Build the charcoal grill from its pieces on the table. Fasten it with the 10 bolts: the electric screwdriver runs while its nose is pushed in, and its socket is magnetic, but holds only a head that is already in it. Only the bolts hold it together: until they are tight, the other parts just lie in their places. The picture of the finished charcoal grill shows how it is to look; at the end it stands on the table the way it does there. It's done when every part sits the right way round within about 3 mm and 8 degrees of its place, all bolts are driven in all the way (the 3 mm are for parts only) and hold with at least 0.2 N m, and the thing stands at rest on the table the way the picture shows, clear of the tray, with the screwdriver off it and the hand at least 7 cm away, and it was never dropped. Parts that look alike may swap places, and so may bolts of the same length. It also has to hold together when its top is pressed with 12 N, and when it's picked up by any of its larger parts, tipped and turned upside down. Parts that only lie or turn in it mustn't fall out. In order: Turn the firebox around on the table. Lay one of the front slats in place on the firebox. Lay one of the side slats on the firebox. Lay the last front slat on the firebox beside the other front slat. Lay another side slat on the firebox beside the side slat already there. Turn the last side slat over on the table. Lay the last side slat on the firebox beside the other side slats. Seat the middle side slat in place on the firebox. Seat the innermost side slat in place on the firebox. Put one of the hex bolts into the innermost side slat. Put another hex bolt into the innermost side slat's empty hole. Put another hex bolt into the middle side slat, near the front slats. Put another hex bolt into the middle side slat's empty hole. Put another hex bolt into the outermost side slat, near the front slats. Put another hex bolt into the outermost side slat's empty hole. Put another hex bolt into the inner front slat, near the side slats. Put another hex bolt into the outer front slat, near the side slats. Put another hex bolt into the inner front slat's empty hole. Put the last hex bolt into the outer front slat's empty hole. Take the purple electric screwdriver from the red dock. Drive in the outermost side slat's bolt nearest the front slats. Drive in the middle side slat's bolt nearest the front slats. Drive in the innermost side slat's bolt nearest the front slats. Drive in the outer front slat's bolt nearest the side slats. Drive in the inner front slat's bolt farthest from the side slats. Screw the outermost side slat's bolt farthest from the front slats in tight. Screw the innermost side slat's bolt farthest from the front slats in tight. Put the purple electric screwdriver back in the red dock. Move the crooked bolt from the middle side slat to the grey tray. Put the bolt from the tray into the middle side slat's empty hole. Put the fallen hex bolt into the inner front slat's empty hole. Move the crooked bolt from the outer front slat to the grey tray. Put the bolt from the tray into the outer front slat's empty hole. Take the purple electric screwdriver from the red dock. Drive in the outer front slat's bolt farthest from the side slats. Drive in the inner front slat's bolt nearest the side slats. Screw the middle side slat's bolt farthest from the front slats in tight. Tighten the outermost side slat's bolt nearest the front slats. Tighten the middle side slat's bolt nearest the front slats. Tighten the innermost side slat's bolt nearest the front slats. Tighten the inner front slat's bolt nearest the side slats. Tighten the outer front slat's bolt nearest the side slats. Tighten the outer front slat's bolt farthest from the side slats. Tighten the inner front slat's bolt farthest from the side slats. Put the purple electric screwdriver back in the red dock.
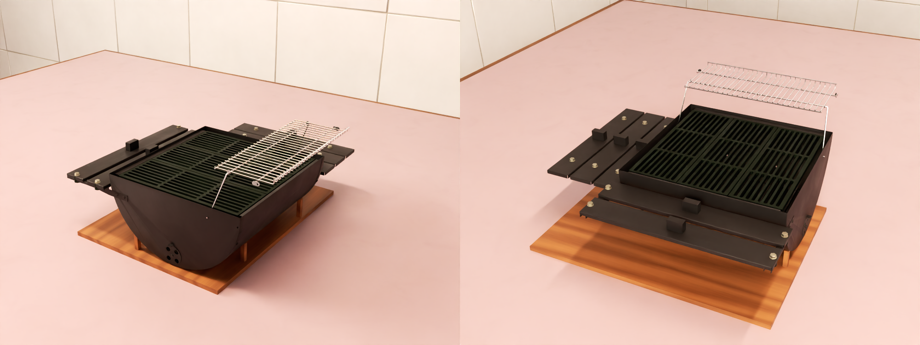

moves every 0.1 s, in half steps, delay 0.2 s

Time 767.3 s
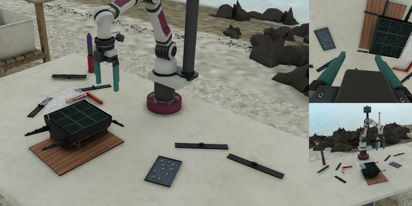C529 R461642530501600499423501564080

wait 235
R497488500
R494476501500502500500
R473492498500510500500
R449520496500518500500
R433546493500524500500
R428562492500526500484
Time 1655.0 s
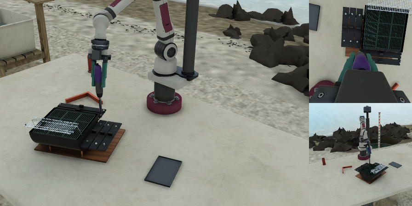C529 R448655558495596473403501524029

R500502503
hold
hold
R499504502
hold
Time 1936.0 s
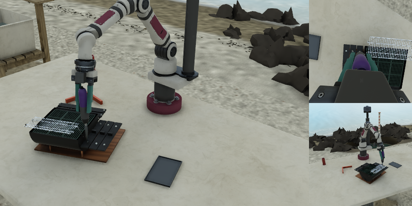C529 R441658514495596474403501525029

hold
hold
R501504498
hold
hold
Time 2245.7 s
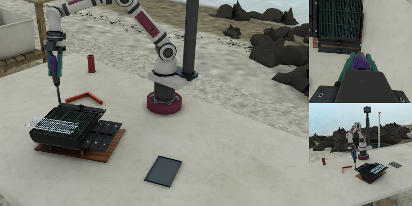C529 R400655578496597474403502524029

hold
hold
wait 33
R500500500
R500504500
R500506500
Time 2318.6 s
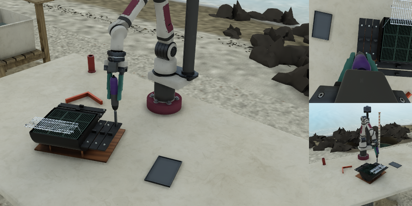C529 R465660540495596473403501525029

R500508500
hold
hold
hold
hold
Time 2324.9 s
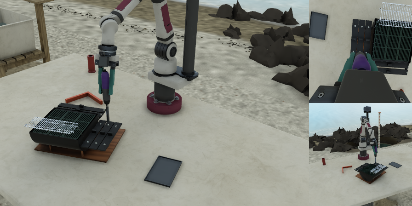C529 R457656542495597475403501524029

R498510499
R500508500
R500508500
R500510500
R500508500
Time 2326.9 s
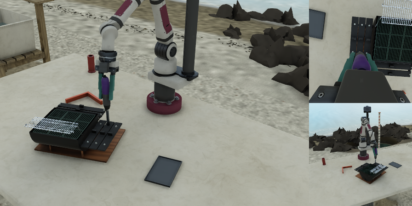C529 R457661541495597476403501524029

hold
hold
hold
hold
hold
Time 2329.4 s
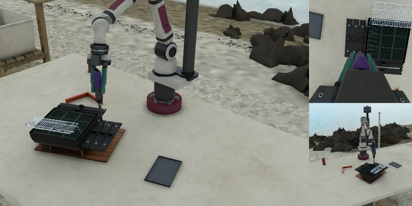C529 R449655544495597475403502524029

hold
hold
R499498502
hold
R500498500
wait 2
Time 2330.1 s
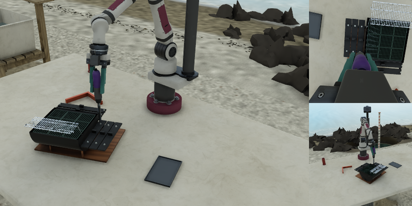C529 R449655544495597475403501524029

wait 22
R500500500
R500504500
R499508502498500499500
R500510503
R500510503
R500508503
R499508502
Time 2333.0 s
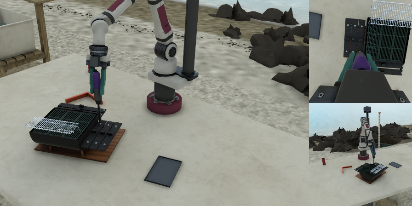C529 R448657544495596474403502524029

R500510500
R500510500
R500508500
hold
R500504500
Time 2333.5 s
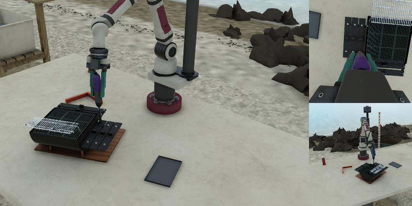C529 R448660544495596474403502524029

hold
R500506500
hold
R500508500
hold
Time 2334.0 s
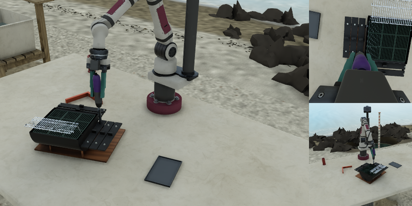C529 R448660544495596474403502524029

R500508500
hold
R500508500
hold
R500508500
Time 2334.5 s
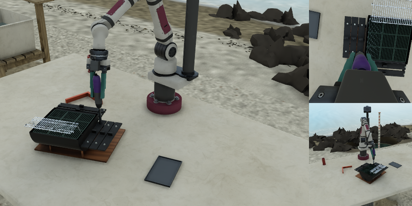C529 R448660544496596474403502524029

hold
hold
hold
hold
hold
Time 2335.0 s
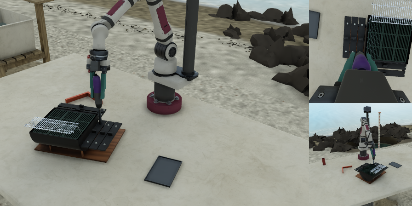C529 R448661544496596474403502524029

hold
hold
hold
hold
hold
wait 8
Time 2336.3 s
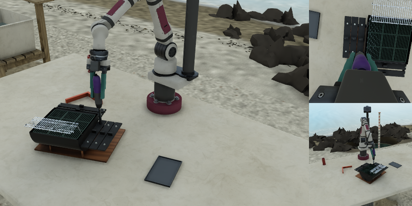C529 R448661544496596474403502524029

hold
hold
hold
hold
hold
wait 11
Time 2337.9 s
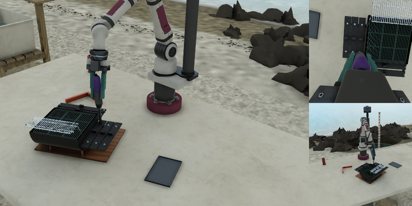C529 R448661544496596474403502524029

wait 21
R500498500
R500486500
R501468506
R498450514
R496456536
R494474560502500501500
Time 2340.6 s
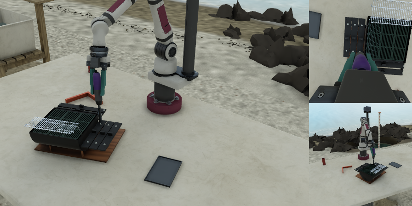C529 R448655546495596474403502524029

R495490559
R498500540
R499504520
hold
hold
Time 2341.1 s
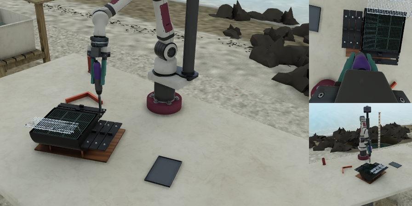C529 R447652557495596474403501524029

hold
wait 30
R500502500
R500510500503500500500
R500516500
R500514500
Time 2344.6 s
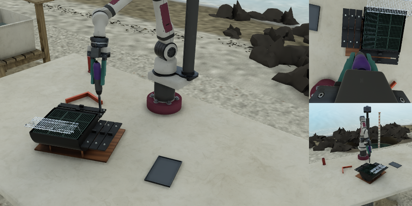C529 R447653557495597475403501524029

R500510500
R502510501
R502508501
R502508501
hold
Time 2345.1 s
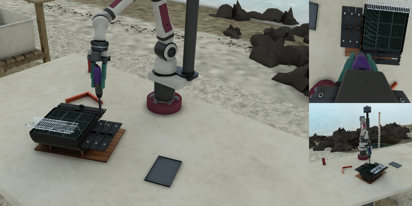C529 R447656557495597475403501524029

R500506500
R500506500
R500506500
R500506500
R500506500
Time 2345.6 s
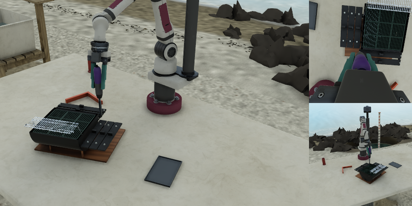C529 R447657557495597476403501524029

R500508500
hold
R500508500
hold
hold
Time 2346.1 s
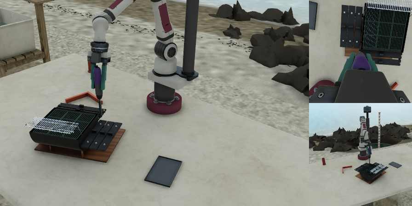C529 R447658557495597476403501524029

R502506501
hold
R500508500
hold
R500506500
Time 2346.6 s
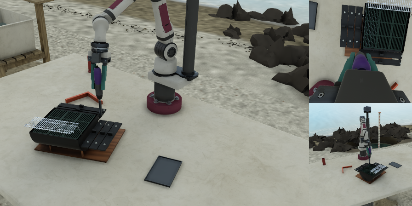C529 R447658557495597476403501524029

hold
hold
hold
hold
hold
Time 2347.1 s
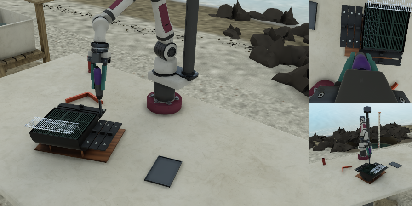C529 R447658557495597476403501524029

hold
hold
hold
hold
hold
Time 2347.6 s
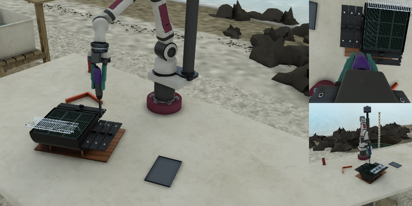C529 R447658557495597476403501524029

hold
hold
hold
hold
R500496500
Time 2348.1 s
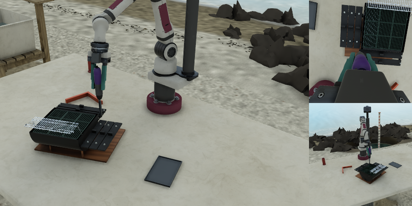C529 R447658557495597476403501524029

R502482501
R504472517
R511466537500500500500
R511476543497500500500
R511492537
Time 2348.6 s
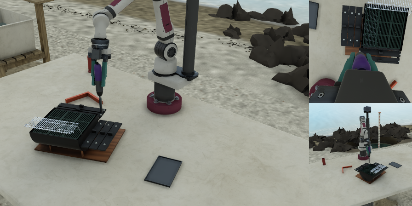C529 R448653561494597475403501524029

R506498524
hold
hold
hold
hold
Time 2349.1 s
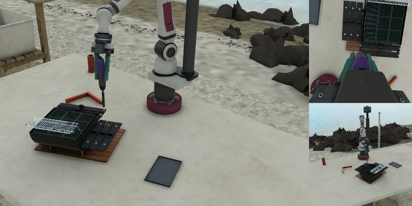C529 R450652566494597474403501524029

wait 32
R500502500
R500504500497500500500
R502504501
R500504503
R499506504
R499506504
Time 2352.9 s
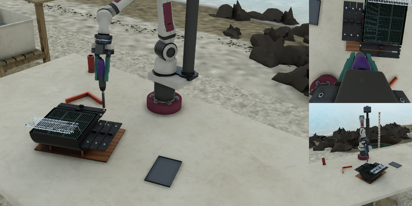C529 R450653566494596473403501524029

R500506503
R502508501
R502510501
R500510500
R498508499
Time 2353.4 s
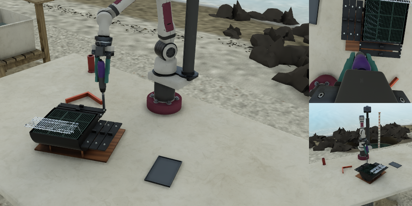C529 R450656567494596473403501524029

R500508500
R500508500
hold
R500504500
R500506500
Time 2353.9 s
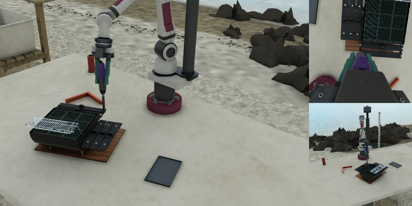C529 R450657567494596473403501525029

R500508500
hold
R500508500
hold
R500508500
hold
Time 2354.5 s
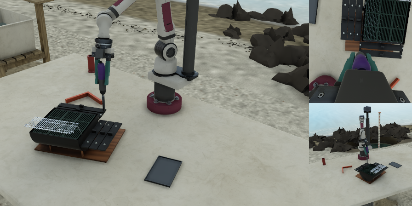C529 R450657567495596473403501525029

R500508500
hold
hold
hold
hold
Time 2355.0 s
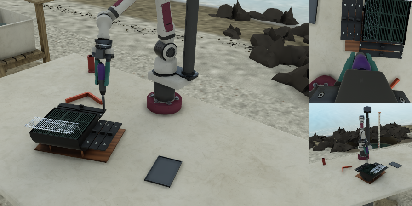C529 R450658567495596473403501524029

hold
hold
hold
hold
hold
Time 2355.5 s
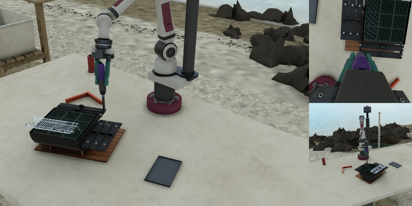C529 R450658567495596473403501524029

hold
hold
hold
hold
hold
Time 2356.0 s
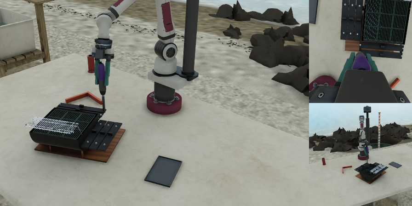C529 R450658567495596473403501524029

hold
hold
hold
hold
hold
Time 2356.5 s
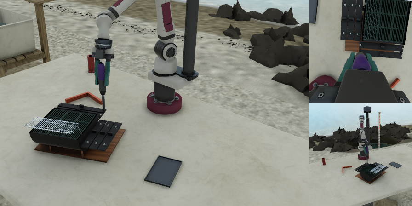C529 R450658567495596473403501524029

hold
R500494500
R497480500
R481472505
R457466511
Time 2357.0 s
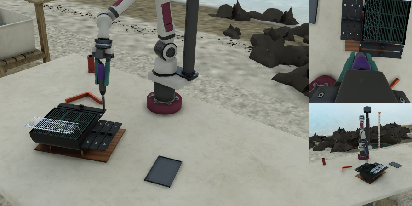C529 R450657567495596473403501524029

R432478519
R411490522
R401498525502500501500
R400500526
R400500526
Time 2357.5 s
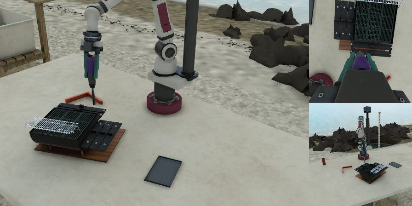C529 R434651570496596473403502524029

R401498525
R404498524
R411500522502502504500
R435500516
R458502510
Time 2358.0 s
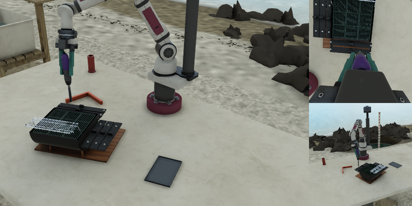C529 R408651577496596474403502524029

R479502506
R493500502
hold
hold
hold
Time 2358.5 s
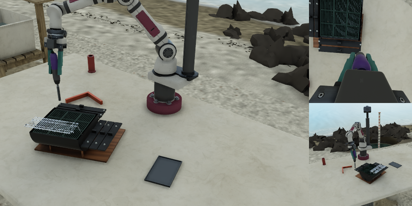C529 R400652579494597474403501525029

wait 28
R500500500
R502504501
R502508501503500500500
R498508499
R498508496
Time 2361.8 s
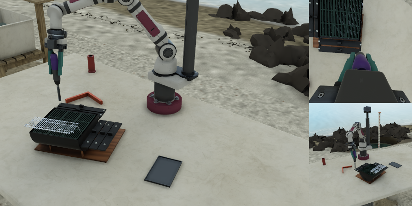C529 R400653579494597475403501525029

R500508497
R500510500
R500510500
R500510500
R500510500
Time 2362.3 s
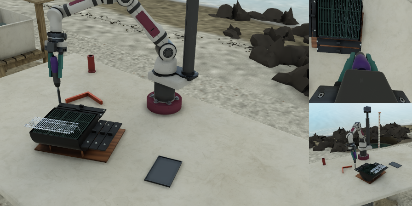C529 R400656578494597476403500525029

hold
R499508502
R499508502
hold
R500506500
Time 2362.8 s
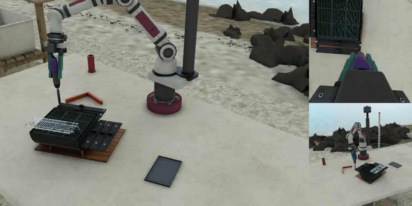C529 R400657578494597475403500525029

R500508500
R500510500
hold
R500508500
R500508500
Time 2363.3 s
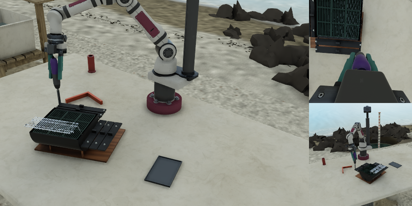C529 R400657578494597476403501525029

R500510500
hold
R502508501
hold
hold
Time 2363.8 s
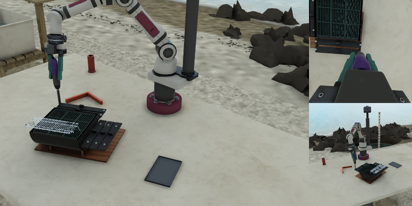C529 R400658578494597475403500525029

hold
hold
hold
hold
hold
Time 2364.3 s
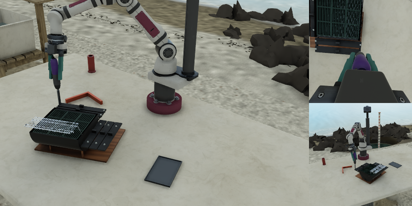C529 R400658578494597475403500524029

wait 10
R500506500
R500496500
R498482499
R496474483
R491464464
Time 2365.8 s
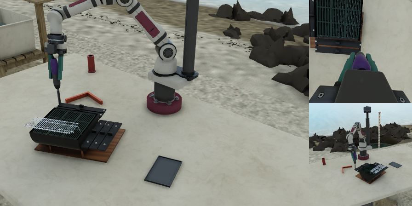C529 R400657578494597476403501525029

R489476460497500500500
R490492465
R494500479
R498500490
hold
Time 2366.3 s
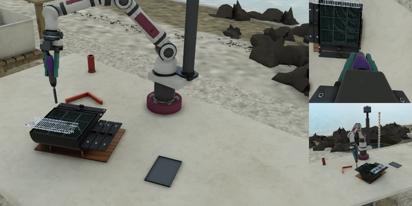C529 R398652570495597475403501525029

hold
hold
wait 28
R500502500
R500506500499500502500
R502508501
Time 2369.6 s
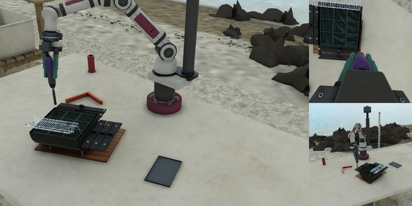C529 R398652570494597475403501525029

R503506503
R503508503
R502508501
R500510500
R500512500
